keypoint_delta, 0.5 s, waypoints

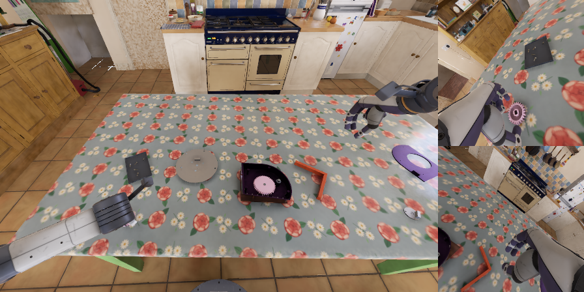R 400 328 374, 0 100 0, 0 0 100, 22, tips 15 28 124, 24 65 125, 6 65 125, -9 40 66, -21 39 59. L -318 581 224, 0 100 0, 83 0 -55, 38, tips 15 -10 115, 15 -84 116, 6 -43 74, -10 -40 66, -21 -39 59. Base. Camera 1378, 0 73 68, 100 0 0

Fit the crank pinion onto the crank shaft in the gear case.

R500500500500500505500500496t500500500i500500500m500500500r500500499l500500500 L491520501499500501499500501t500500500i500500500m500500499r500500499l500500500 B500500500
